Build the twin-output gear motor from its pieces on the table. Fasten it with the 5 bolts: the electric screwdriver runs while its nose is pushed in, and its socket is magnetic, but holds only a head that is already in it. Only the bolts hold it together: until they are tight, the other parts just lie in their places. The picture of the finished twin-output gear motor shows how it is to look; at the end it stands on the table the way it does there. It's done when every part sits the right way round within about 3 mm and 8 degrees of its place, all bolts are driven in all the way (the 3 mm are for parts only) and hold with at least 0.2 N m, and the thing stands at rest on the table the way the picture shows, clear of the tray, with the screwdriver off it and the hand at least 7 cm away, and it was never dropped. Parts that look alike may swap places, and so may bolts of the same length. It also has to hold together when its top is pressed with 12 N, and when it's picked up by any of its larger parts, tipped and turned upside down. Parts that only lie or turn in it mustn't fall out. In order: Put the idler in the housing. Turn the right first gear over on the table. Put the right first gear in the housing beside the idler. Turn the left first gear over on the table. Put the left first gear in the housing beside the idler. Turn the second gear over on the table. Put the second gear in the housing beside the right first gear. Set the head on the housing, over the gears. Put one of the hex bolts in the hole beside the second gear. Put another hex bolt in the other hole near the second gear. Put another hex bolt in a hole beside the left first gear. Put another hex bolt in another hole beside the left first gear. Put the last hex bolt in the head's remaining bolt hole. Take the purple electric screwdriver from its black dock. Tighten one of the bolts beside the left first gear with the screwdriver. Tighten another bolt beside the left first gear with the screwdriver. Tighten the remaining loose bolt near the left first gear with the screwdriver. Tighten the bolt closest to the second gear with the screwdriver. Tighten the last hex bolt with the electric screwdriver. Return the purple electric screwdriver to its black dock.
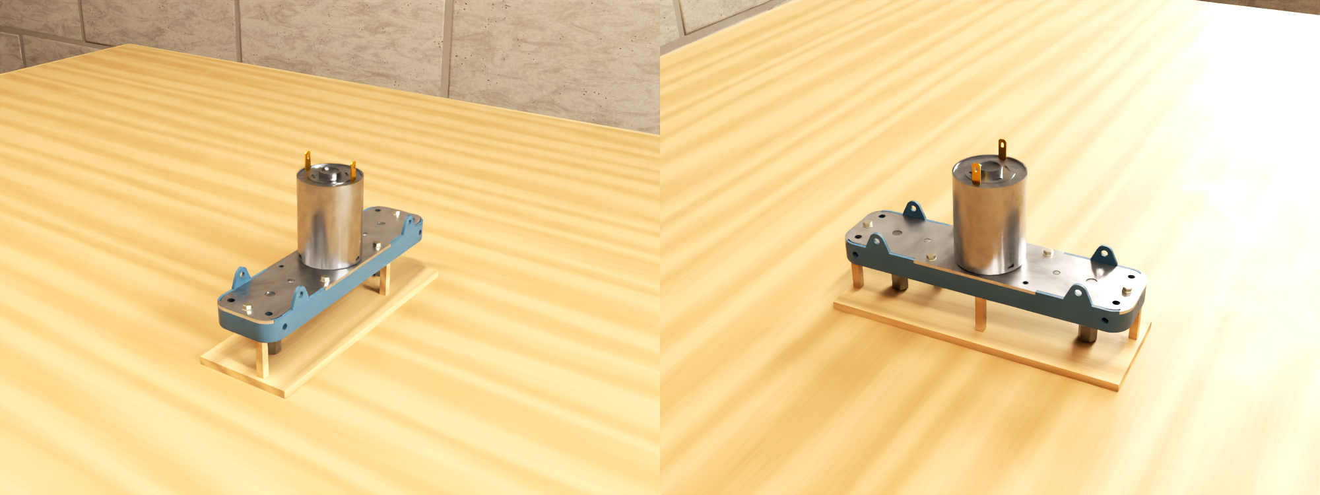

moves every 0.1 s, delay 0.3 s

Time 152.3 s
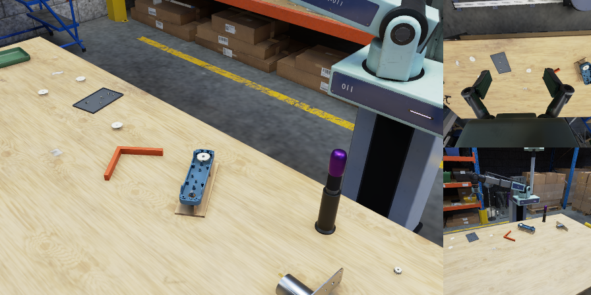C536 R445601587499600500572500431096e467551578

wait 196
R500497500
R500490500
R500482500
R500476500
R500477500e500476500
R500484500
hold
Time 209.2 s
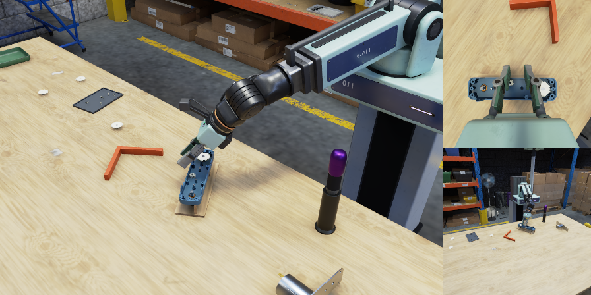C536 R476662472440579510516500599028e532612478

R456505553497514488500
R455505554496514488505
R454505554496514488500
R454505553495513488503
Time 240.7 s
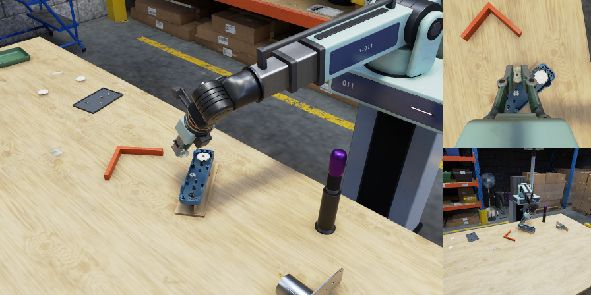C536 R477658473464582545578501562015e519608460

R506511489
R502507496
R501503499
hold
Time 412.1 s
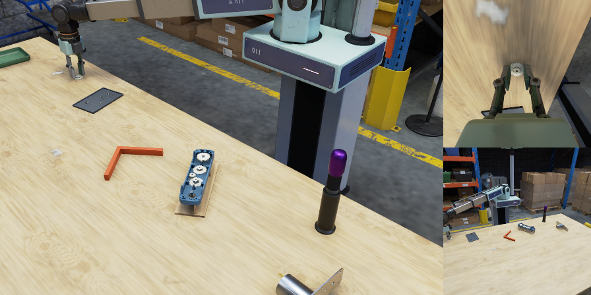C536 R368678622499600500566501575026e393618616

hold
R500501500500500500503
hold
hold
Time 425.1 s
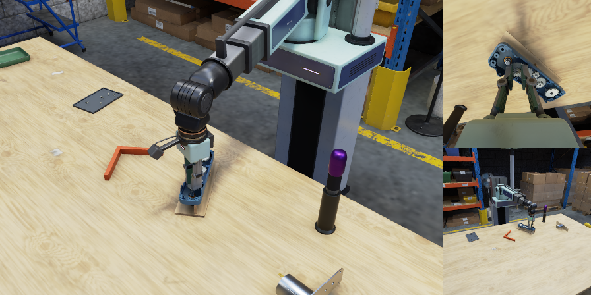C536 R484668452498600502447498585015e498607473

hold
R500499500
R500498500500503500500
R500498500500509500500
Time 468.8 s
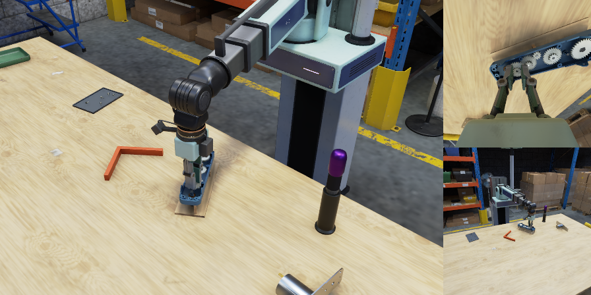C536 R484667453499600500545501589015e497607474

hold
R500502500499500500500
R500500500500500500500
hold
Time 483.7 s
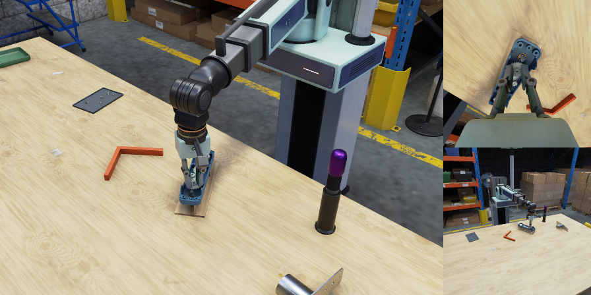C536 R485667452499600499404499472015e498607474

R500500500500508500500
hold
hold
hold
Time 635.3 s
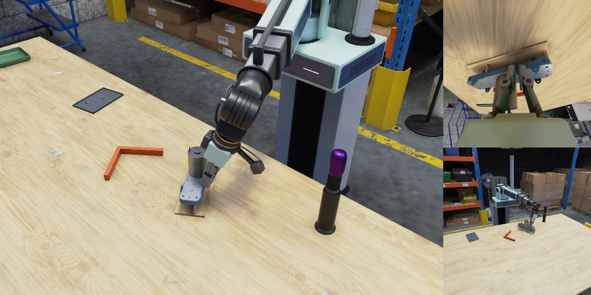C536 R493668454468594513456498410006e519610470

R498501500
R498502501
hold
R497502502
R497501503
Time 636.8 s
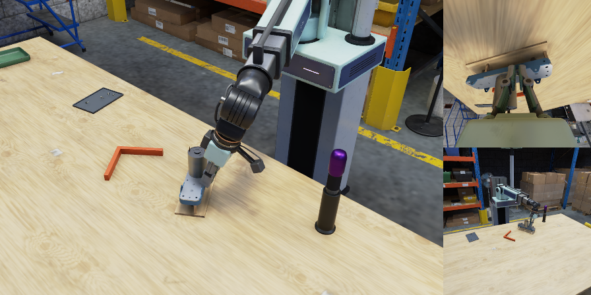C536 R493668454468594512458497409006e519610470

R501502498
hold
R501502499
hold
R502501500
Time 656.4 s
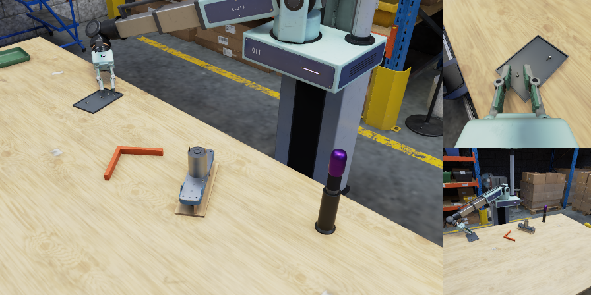C536 R404676589522556420404499473024e414638627

R500504499
R500504499
R500504499
hold
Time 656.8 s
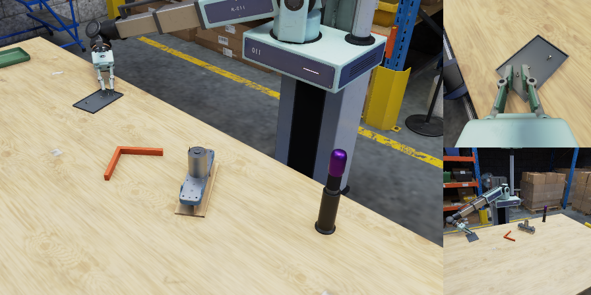C536 R404677589522556420404499473015e414638626

R499503500
R499503500
R500503500
R500503500
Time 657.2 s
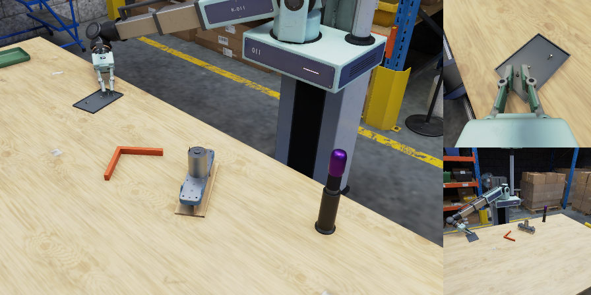C536 R404678589522556420404499473015e414639626

R500500500
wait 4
R500500500500500500486
hold
hold
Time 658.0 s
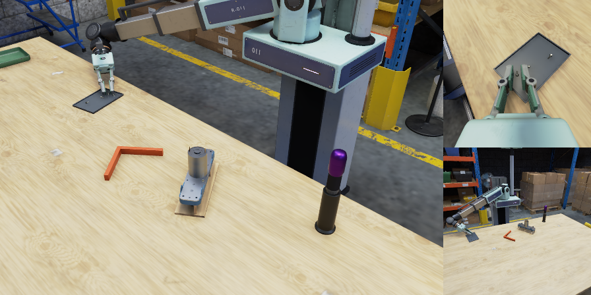C536 R404679589522556420404499473015e413640626

hold
hold
hold
hold
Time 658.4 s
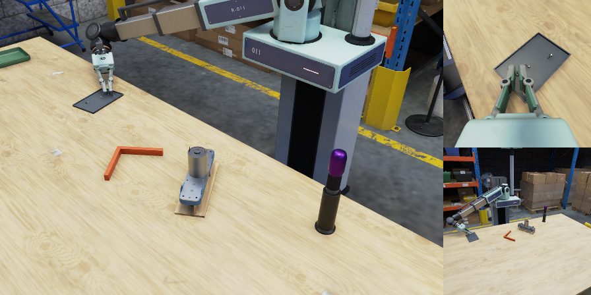C536 R404679589522556420404499473006e413639626

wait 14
R500496500
R501492499
R503486494501500500500
R506481487503501501500
R511480474506502502500
R516481463509503503500
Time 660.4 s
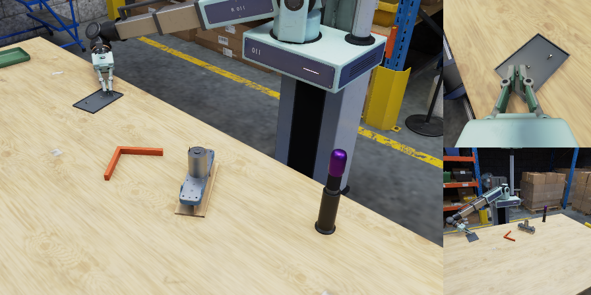C536 R404678589522556420404499473006e414639626

R521484452512504503500
R524487444514505503500
R526488440514506503500
R527488439514506504500
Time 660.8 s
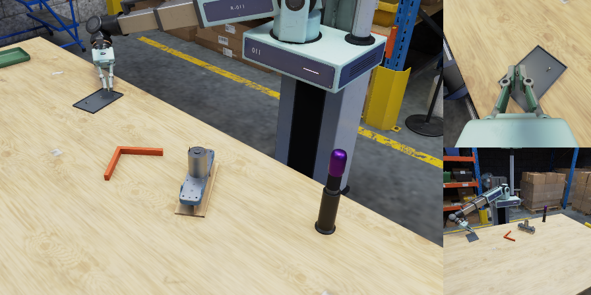C536 R407671582520561423403499474006e418630618

R527487440514505504500
R528488441515505503500
R528488441515505503500
R529490440515505502500
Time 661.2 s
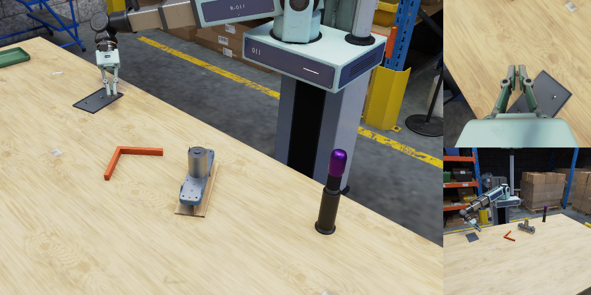C536 R415667562513573433402500480006e431620596

R529492441515505502500
R528493441514506502500
R528494441514506502500
R528494440514505502500
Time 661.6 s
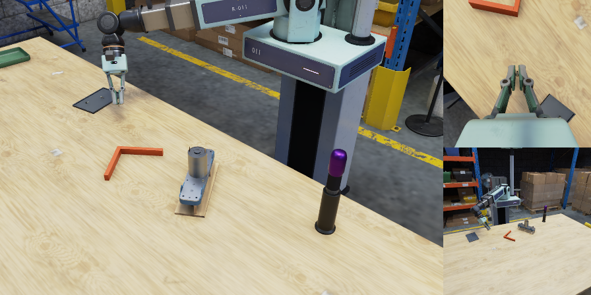C536 R425663539507586449401500487006e447609566

R528494439515505501500
R528494439515505501500
R529492439515505500500
R529491440515505500500
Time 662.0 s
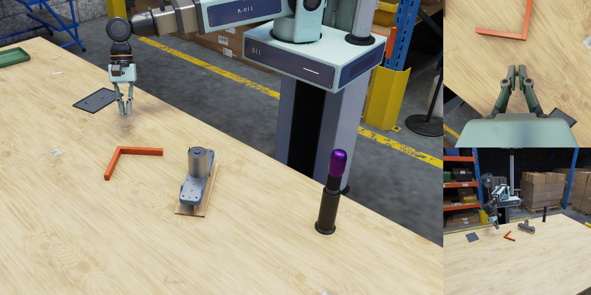C536 R434661521503593463400500493006e456605548

R528492440515505500500
R526494439515505500500
R525495439515505499500
R526497439515506499500
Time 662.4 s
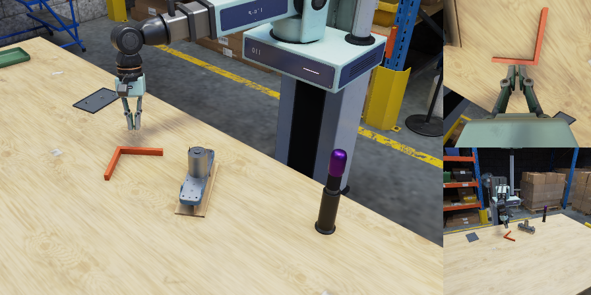C536 R444658497500598483400500499006e466600517

R527498440515506499500
R529498440515505499500
R529498440515505498500
R529499441515505498500
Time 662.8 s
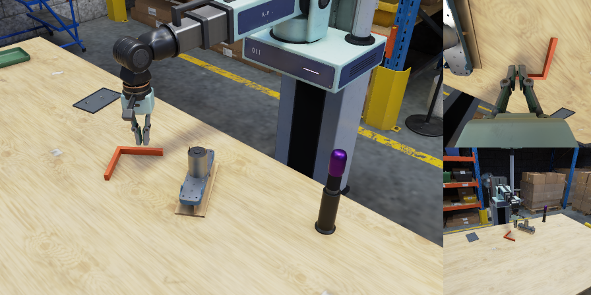C536 R452657479501600498400501505006e470598497

R529500441515505498500
R529502444514505498500
R525504453512505498500
R519506465510504498500
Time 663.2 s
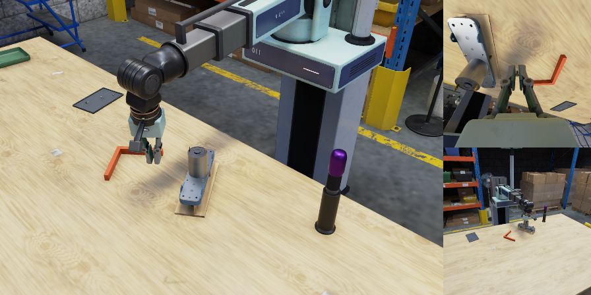C536 R461656458503599516401501511006e475599469

R512506480
R506506491503501499500
R502504498
hold
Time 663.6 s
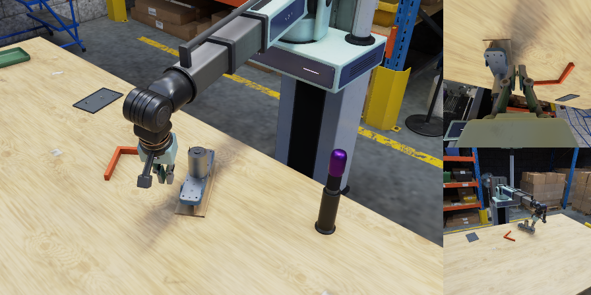C536 R470657442506595531401501517006e479601446

hold
hold
hold
hold
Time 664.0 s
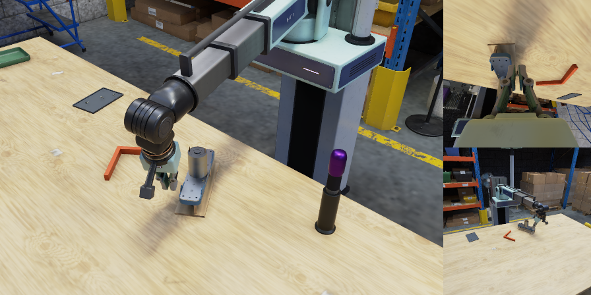C536 R472659439507594533402501518006e480603442

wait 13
R503502500
R508504499
R515507498
R522509497
R524512497501500500500
R523514497
R517514498
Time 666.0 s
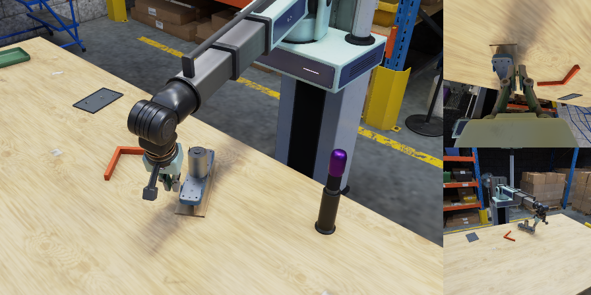C536 R475660439507594533402501518006e484605442

R510512499
R504508500
R501504500
hold
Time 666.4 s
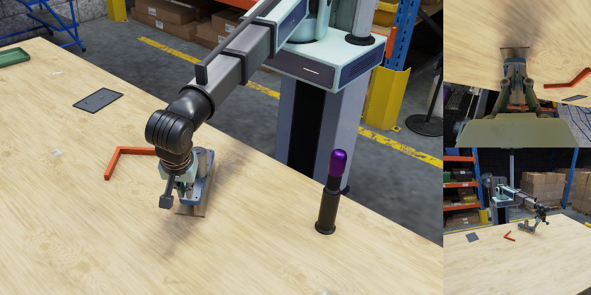C536 R481664438507594534402501518006e489608441

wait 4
R500501500500500501500
R500502499500500502500
R500503499501500502500
R500503499
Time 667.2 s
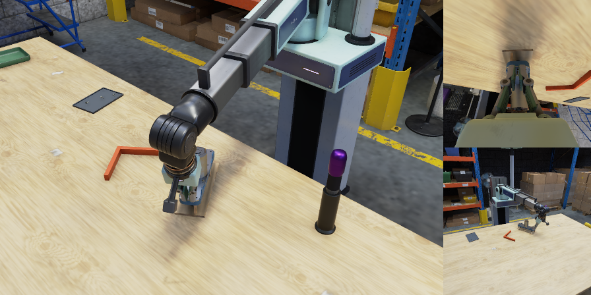C536 R482666438507594534402501518006e489610441

R500503500
R500500500
hold
hold
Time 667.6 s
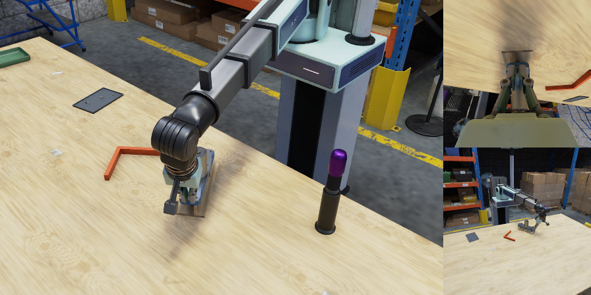C536 R482667438505594535402499518006e490611440

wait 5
R500501500
R500502500
hold
R500503500
R500502500
hold
hold
hold
R500502499
R499502500
R499502501
R500502501
hold
R501501501
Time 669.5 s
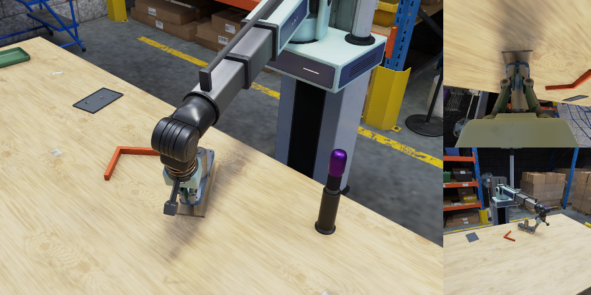C536 R482667438505593535402499518006e490611440

hold
R502502500
R501502498
hold
R499502498
R499502498
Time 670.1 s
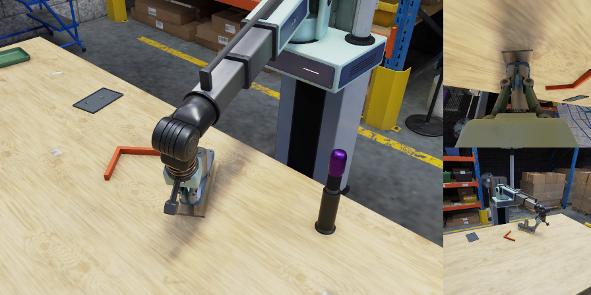C536 R483667438505593535402499518006e491611440

R498502497
R498502498
R497501499
R498502501
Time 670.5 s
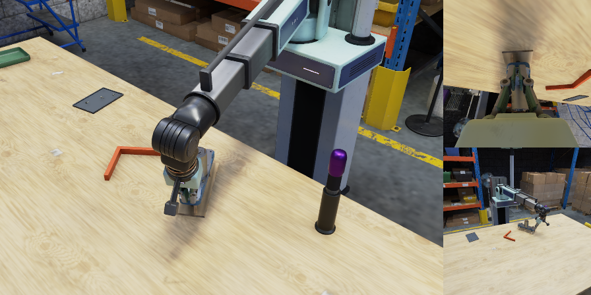C536 R483667437505593535402499518006e490611440

R498502502
R499502503
R499501503
R500501501
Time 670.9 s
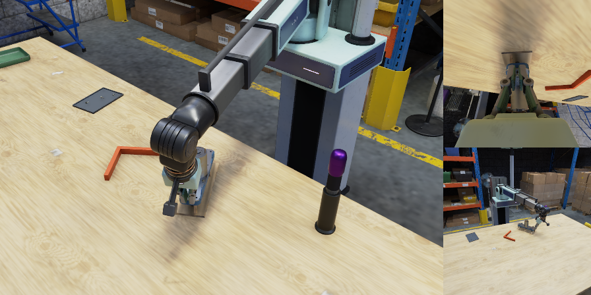C536 R482667437505593535402499518006e490611439

hold
R500502500
R500503500500501500500
hold
R500502500
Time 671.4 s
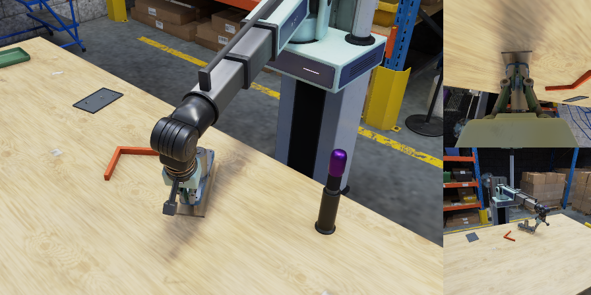C536 R482667437505594535402499518006e490611440

R500502500
hold
R500503500
hold
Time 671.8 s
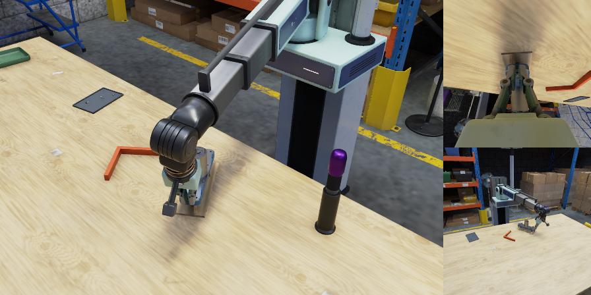C536 R482668437506594535402499519006e490611440

hold
R500502500
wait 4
R500501500
hold
R500502500
hold
R500502501
R501501500
R500502499
hold
R499501500
hold
R499502500
R499502501
R499502502
R500501502
hold
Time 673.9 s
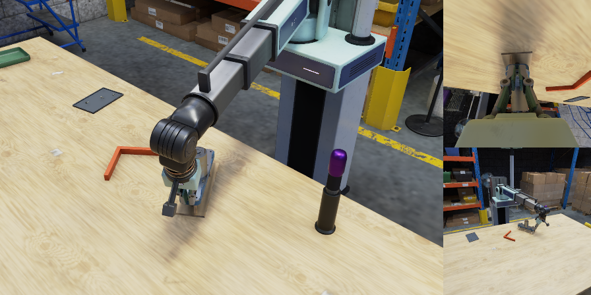C536 R482668437506594535402499519006e490611440

R501502502
hold
R502502502501500500500
R502501501
hold
R502502500
hold
R501502499
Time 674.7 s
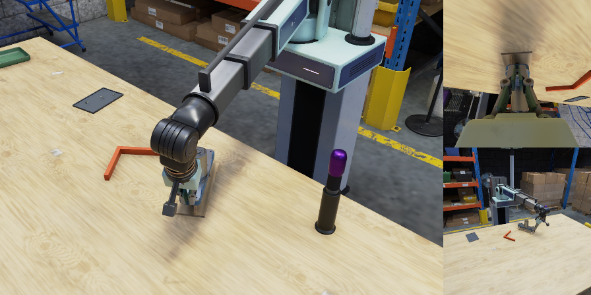C536 R482668437505594535402499519006e490611440

R500501499
hold
R499502498
hold
R498502499
R497502500
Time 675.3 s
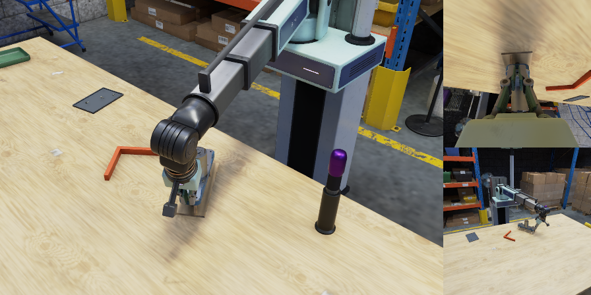C536 R482668437506593535402499519006e490612439

hold
R497501500
R497501501
R497502502
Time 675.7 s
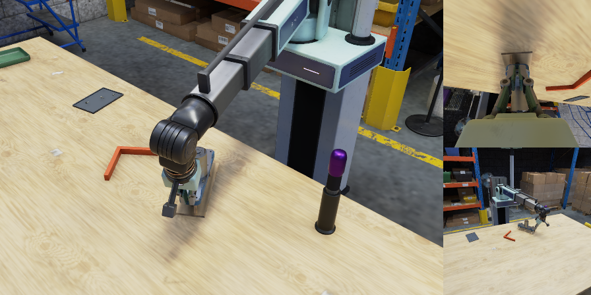C536 R482668437506593535402499519006e489612439

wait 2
R499501502500501501500
R500502501
hold
R501502500501501500500
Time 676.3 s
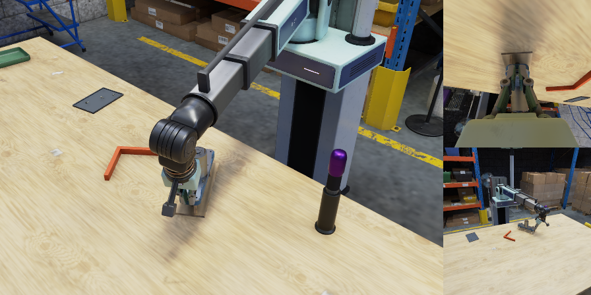C536 R482668437506594535402500519006e489611440

R502502499
R502501499
hold
R502502499
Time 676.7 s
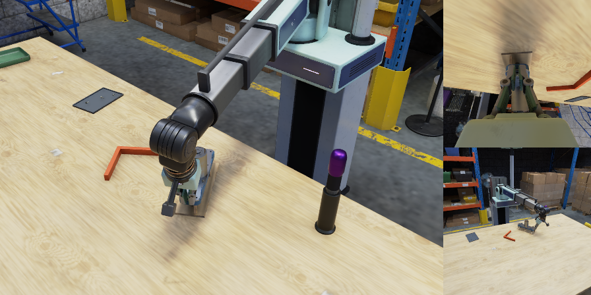C536 R482668437506594535402499520006e489611440

R501502499
R502502499499499500500
R502501500
R503502500
R504502499
